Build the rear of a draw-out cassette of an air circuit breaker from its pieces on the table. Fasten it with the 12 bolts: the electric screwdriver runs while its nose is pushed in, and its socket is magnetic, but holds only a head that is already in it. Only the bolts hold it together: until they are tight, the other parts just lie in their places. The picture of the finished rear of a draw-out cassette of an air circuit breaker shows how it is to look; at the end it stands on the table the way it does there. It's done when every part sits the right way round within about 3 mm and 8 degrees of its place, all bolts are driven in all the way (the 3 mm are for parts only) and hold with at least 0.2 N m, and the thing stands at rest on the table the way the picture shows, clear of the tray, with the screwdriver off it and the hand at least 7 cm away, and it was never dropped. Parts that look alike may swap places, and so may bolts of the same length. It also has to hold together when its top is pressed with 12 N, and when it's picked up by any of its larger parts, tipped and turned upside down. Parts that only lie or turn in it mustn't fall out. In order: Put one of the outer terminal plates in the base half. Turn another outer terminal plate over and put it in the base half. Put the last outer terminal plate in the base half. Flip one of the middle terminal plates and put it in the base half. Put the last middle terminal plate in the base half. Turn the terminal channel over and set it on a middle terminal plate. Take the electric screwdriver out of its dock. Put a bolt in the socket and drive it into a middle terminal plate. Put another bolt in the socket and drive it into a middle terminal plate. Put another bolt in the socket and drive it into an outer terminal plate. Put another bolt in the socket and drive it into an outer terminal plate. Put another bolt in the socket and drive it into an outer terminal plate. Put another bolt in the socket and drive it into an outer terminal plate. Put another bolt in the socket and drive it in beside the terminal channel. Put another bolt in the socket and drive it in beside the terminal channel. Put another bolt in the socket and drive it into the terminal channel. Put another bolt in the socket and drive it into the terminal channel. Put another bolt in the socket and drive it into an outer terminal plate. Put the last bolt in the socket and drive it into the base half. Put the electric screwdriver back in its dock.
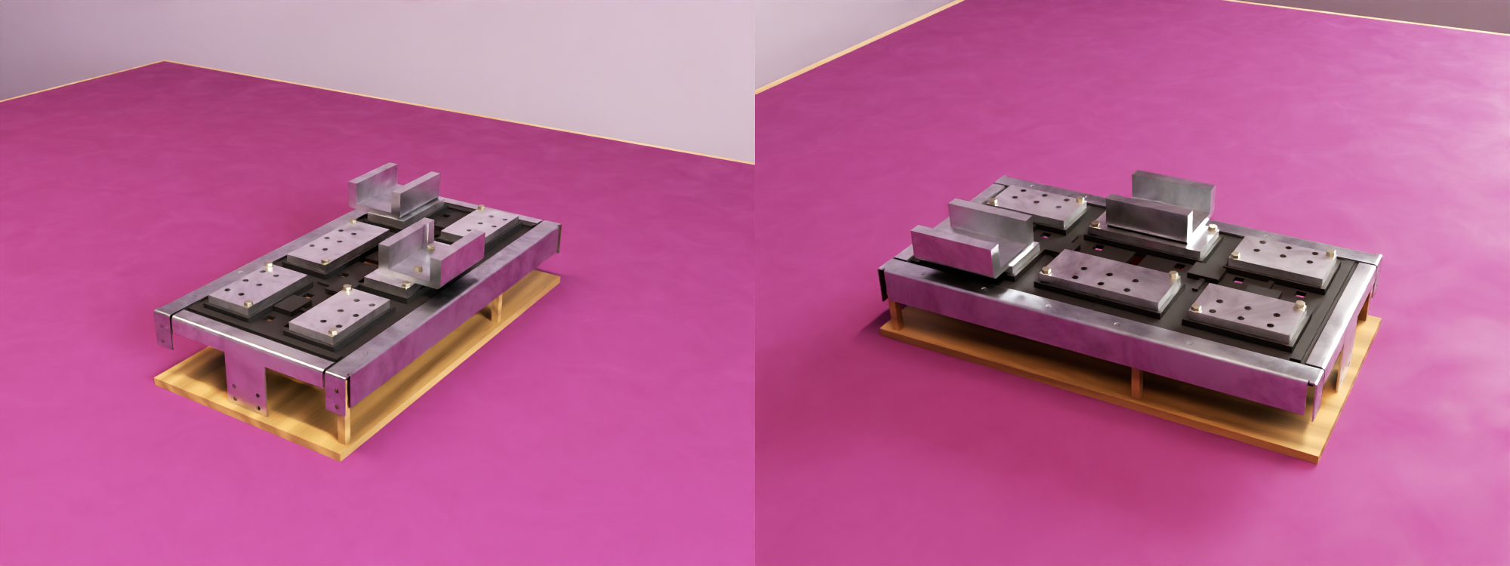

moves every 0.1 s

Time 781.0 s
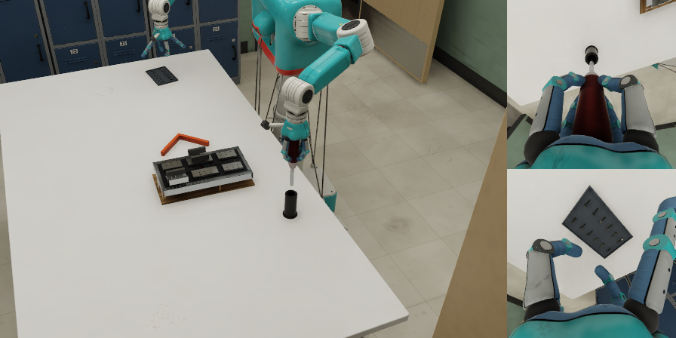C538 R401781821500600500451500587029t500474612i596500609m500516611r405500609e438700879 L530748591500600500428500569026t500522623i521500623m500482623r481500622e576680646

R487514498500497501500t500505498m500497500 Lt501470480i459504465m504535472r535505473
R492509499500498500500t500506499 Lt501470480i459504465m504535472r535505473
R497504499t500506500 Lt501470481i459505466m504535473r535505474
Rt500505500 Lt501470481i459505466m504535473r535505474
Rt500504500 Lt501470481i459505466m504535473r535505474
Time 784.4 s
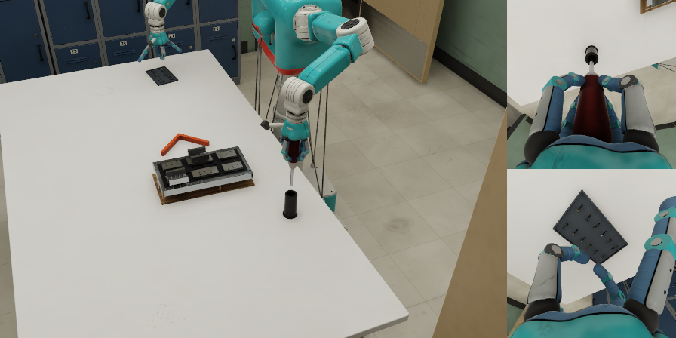C538 R398785821500600500449500586013t500487611i596500608m500513611r404500609e437703875 L530748591500600500428500569026t500522623i521500623m500482623r481500622e576679646

Lt501470480i459505465m505534474r534506475
Lt501470480i459505465m505534474r534506475
Lt501470480i459505465m505534474r534506475
Lt501470481i459505466m505534474r534507475
Lt501470481i459505466m505534474r534507475
Lt501470480i459505465m505534474r534507475
Lt501470480i459505465m505534474r534507475
Lt501470480i459506465m505534474r534507475
Lt501470480i459506465m505534474r534507475
Lt501470480i459506465m505534474r534507475
Lt501470480i459506465m505534474r534507475
Lt501470480i459506465m505534474r534507475
Lt501470480i459506465m505534474r534507475
Lt501470480i459506465m505534474r534507475
Lt501470480i459506465m505533474r534507475
Lt501470480i459506465m506533474r533507475
Lt501470480i459506465m506533474r533507475
Lt501470481i459506466m506533475r533507476
Lt501470481i459506466m506533475r533507476
Lt501470480i459506465m506533474r533507475
Lt501470481i459506465m506533475r533507476
Lt501470481i459506466m506533475r533507476
Lt501470481i459506466m506533475r533507476
Lt501470481i459506465m506533475r533507476
Lt501470481i459506465m506533475r533507476
Lt501470481i459506465m506533475r533507476
Lt501470481i459506466m506533475r533507476
Lt501470481i459506466m506533475r533507476
Lt501470481i459506465m506533475r533507476
Lt501470481i459506465m506533475r533507476
Lt501470481i459506465m506533475r533507476
Lt501470480i459506465m506533475r533507476
Lt501470480i459506465m506533475r533508476
Lt501470480i459506465m506533475r533508476
Lt501470480i459506465m506533475r533508476
Lt501470480i459506465m506533475r533508476
Lt501470480i459506465m506533475r533508476
Lt501470480i459506465m506533475r533508476
Lt501470480i459506465m506533475r533508476
Lt501470480i459506465m506533475r533508476
Lt501470480i459506465m506533475r533508476
Lt501470480i459506465m506533475r533508476
Lt501470480i459506465m506533475r533508476
Lt501470480i459506465m506533475r533508476
Lt501470480i459506465m506533475r533508476
Lt501470480i459506465m506533475r533508476
Lt501470480i459506465m506533475r533508476
Lt501470480i459506465m506533475r533508476
Lt501470480i459507465m506533475r533508476
Lt501470480i459507465m506533475r533508476
Lt501470481i459507466m506532476r533508477
Lt501470481i459507466m506532476r533508477
Lt501470481i459507465m507532476r533508477
Lt501470481i459507465m507532476r533508477
Lt501470481i459507465m507532476r533508477
R500499501500501500500 Lt501470481i459507465m507532476r532508477
R501501502500504500500 Lt501470481i459507465m507532476r532508477
R502504504500508500500 Lt501470481i459507465m507532476r532508477
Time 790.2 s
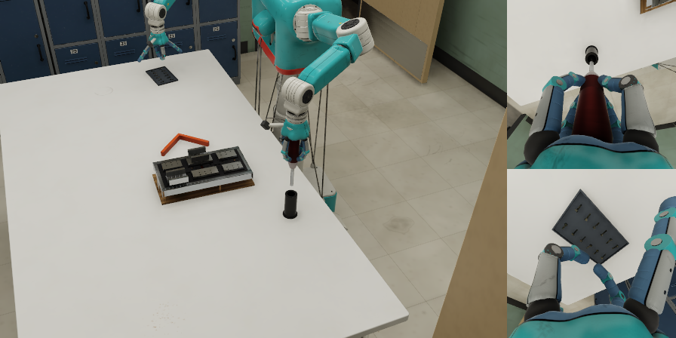C538 R398785821500600500453500588013t500487611i596500608m500513611r404500609e437704875 L530748591500600500428500569026t500521623i521500623m500482623r481500622e576679646

R503508506500513500500 Lt501470481i459507465m507532476r532508477
R505511508500518501500 Lt501470481i459507465m507532476r532508477
R507515510500522501500 Lt501470481i459507465m507532476r532508477
R507518510500522500500 Lt501470481i459507465m507532476r532508477
R505519508500519500500 Lt501470481i459507465m507532476r532509477
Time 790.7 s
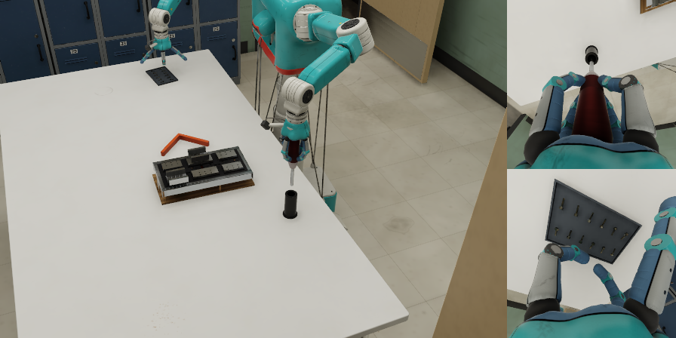C538 R401794825500600500487500599013t500487611i596500608m500513611r404500609e438707878 L531748591500600500428500569026t500521623i521500623m500482623r481500622e576679646

R504519506500514500500 Lt501470481i459507465m507532476r532509477
R503518503500508500500 Lt501470481i459507465m507532476r532509477
R502516501500504500500 Lt501470481i459507465m507532476r532509477
R501514500 Lt501470480i459507465m507532476r532509477
R501512500 Lt501470480i459507465m507532476r532509477
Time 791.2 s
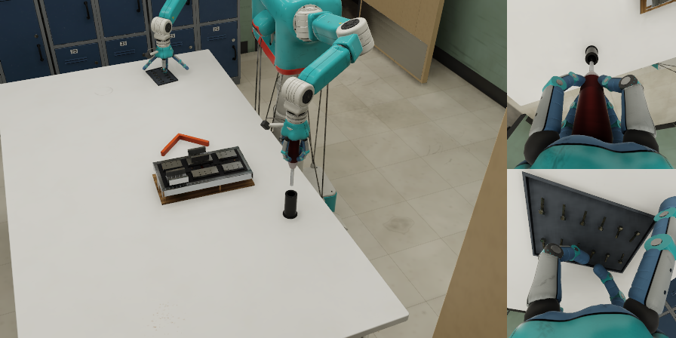C538 R402804827500600501498499600013t500487611i596500608m500513611r404500609e439713877 L530748591500600500428500569026t500521623i521500623m500482623r481500622e576679646

R501508500 Lt501470481i459507465m507532476r532509477
R501504500 Lt501470481i459507465m507532476r532509477
R501502501 Lt501470481i459507465m507532476r532509477
R500501501 Lt501470480i459507465m507532476r532509477
Lt501470480i459507465m507532476r532509477
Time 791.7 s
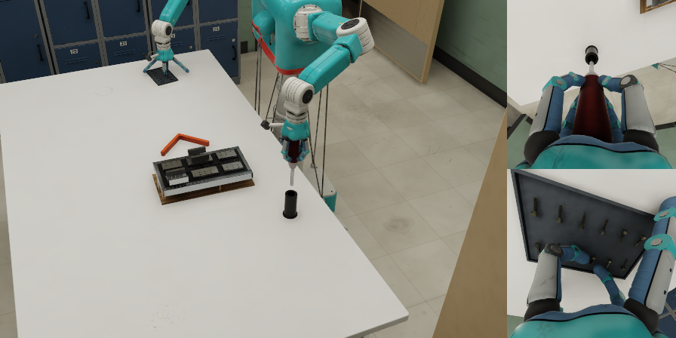C538 R402807826500600500498500600013t500487611i596500608m500513611r404500609e439715876 L530748591500600500428500569026t500521623i521500623m500482623r481500622e576679646

Lt501470481i459507465m507532476r532509477
Lt501470481i459507465m507532476r532509477
Lt501470481i459507465m507532476r532509477
Lt501470480i459507465m507532476r532509477
Lt501470481i459507465m507532477r532509478
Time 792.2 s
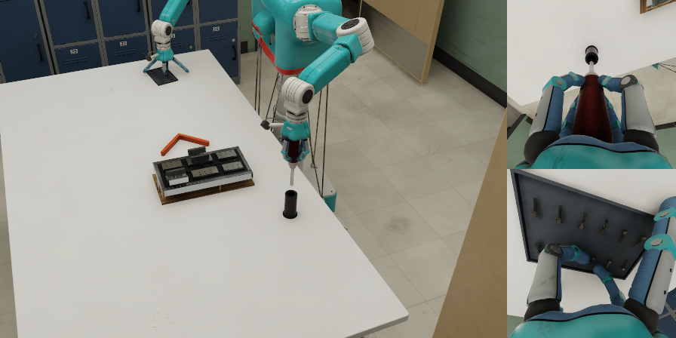C538 R402807826500600500498500600013t500487611i596500608m500513611r404500609e439715876 L530748591500600500428500569026t500521623i521500623m500482623r481500622e576679646

Lt501470481i459507465m507532477r532509478
R501499500 Lt501470481i459507465m507532477r532509478
R501500500 Lt501470481i459507465m507532477r532509478
R501501500 Lt501470481i459507465m507532477r532509478
R501502501 Lt501470481i459507465m507532477r532509478
Lt501470481i459507465m507532477r532509478
Lt501470481i459507465m507532477r532509478
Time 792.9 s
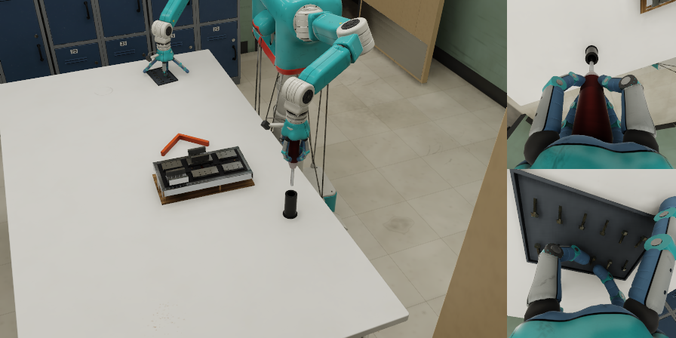C538 R402807826499600500498500600012t500487611i596500608m500513611r404500609e439715876 L531748591500600500428500569027t500521623i521500623m500482623r481500622e576679646

Lt501470481i459507465m507532477r532509478
Rt500499501 Lt501470481i459507465m507532477r532509478
Rm500501501 Lt501470481i459507465m507531477r532509478
Rt500499502m500501502 Lt501470481i459507465m507531477r532509478
Lt501470481i459507465m507531477r532509478
Lt501470481i459507465m507531477r532509478
Lt501470481i459507465m508531477r532509478
Lt501470481i459507465m508531477r532510478
Lt501470480i459507465m508531477r532510478
Lt501470480i459507465m508531477r532510478
Rt500498502 Lt501470481i459508465m508531477r532510478
Lt501470481i459508465m508531477r531510478
Lt501470481i459508465m508531477r531510478
Rm500502502 Lt501470480i459508465m508531477r531510478
Lt501470480i459508465m508531477r531510478
Lt501470481i459508465m508531478r531510478
Lt501470481i459508465m508531478r531510478
Lt501470481i459508465m508531478r531510478
Lt501470480i459508465m508531477r531510478
Lt501470480i459508465m508531477r531510478
Lt501470481i459508465m508531478r531510478
Rt500497502 Lt501470481i459508465m508531478r531510478
Rt500497503 Lt501470481i459508465m508531478r531510478
Lt501470481i459508465m508531478r531510478
Rm500503503 Lt501470481i459508465m508531478r531510478
Lt501470480i459508464m508531477r531510478
Lt501470480i459508464m508531477r531510478
Lt501470480i459508465m508531477r531510478
Lt501470481i460508466m508531478r531510478
Lt501470481i460508466m508531478r531510478
Lt501470480i459508465m508531477r531510478
Lt501470480i459508465m508531477r531510478
Rm500504502 Lt501470480i459508465m508531477r531510478
Rt500499502m500501502 Lt501470481i460508466m508531478r531510478
Rt500504501m500496501 Lt501470481i460508466m508531478r531510478
Rt500504500m500495500 Lt501470481i459508466m508531478r531510479
R501501501t500505500m500495500 Lt501470480i459508465m508531478r531510478
Rt500505500m500495500 Lt501470480i459508465m508531478r531510478
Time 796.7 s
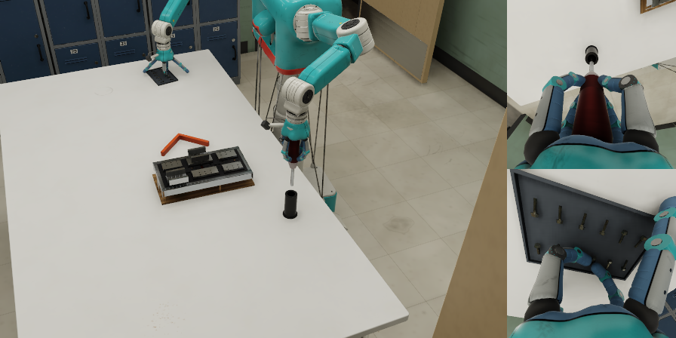C538 R402807826499600500498500600003t500492611i596500608m500508611r404500609e439715876 L531748591500600500428500569027t500521623i521500623m500482623r481500622e576679646

Rm500496501 Lt501470481i459508466m508531478r531510479
Rt500504501m500496501 Lt501470481i460508466m508531478r531510479
Rt500502498i499500501m500496497r501500501 Lt501470481i459508466m508531478r531510479
Ri497500502m500496496r503500502 Lt502470480i459508465m508531477r531510478
Ri496500503r504500503e502508503 Lt502470480i459508465m508531477r531510478
